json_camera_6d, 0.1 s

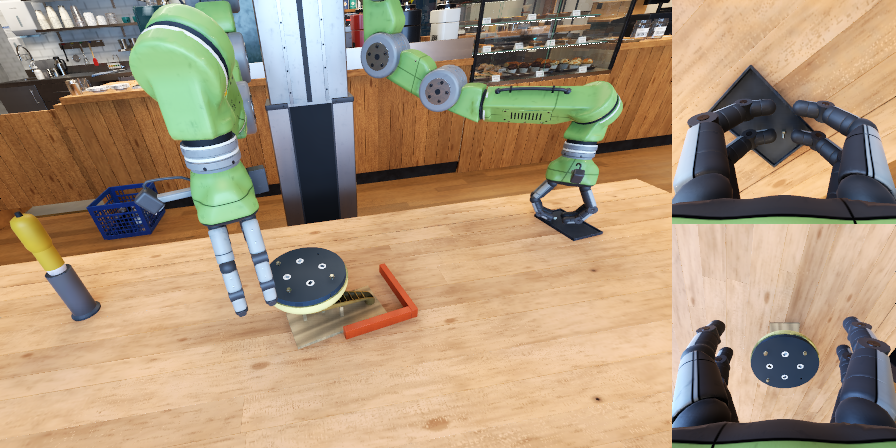R -127 57 438, 7 84 53, -40 -47 79, 126, tips 18 -74 146, 18 74 147, -18 74 147, -18 -74 147. L 518 -9 742, -3 92 39, -86 -22 46, 16, tips 18 16 130, 18 -16 131, -18 -16 131, -18 16 131. Base. Camera 437, -7 -84 -53
{"right": {"position": [-0.127, 0.057, 0.438], "rotation": [-0.915, 0.267, -0.301, -0.397, -0.468, 0.790], "gripper": 0.126, "thumb": [0.018, -0.074, 0.146], "index": [0.018, 0.074, 0.147], "middle": [-0.018, 0.074, 0.147], "ring": [-0.018, -0.074, 0.147]}, "left": {"position": [0.518, -0.009, 0.742], "rotation": [-0.507, 0.324, -0.799, -0.862, -0.222, 0.456], "gripper": 0.016, "thumb": [0.018, 0.016, 0.130], "index": [0.018, -0.016, 0.131], "middle": [-0.018, -0.016, 0.131], "ring": [-0.018, 0.016, 0.131]}, "base": [0.000, 0.000, 0.000]}

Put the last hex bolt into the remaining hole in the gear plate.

{"right": {"position": [-0.127, 0.057, 0.438], "rotation": [-0.916, 0.267, -0.300, -0.395, -0.469, 0.790], "gripper": 0.126, "thumb": [0.018, -0.074, 0.147], "index": [0.018, 0.074, 0.147], "middle": [-0.018, 0.074, 0.147], "ring": [-0.018, -0.074, 0.147]}, "left": {"position": [0.518, -0.007, 0.744], "rotation": [-0.500, 0.336, -0.798, -0.866, -0.214, 0.452], "gripper": 0.008, "thumb": [0.018, 0.012, 0.128], "index": [0.018, -0.010, 0.128], "middle": [-0.018, -0.010, 0.128], "ring": [-0.018, 0.010, 0.128]}, "base": [0.000, 0.000, 0.000]}
